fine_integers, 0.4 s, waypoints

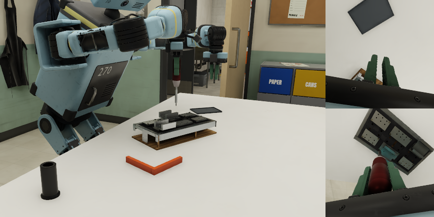R 429 -8 259, 1 5 -100, 34 -94 -5, 33. L 515 295 202, 0 0 -100, 100 -1 0, 12. Base. Camera 851 -1163 422, -37 89 -25, 92 39 2
42878,-778,25906,-30460,-5256,-235,3321,51545,29528,20199,22265,22143,-24,1185,0,0,0

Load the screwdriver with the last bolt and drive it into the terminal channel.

41902,-1587,22764,-30879,-5328,-28,47,51545,29522,20199,22252,22200,38,1185,2,9,0
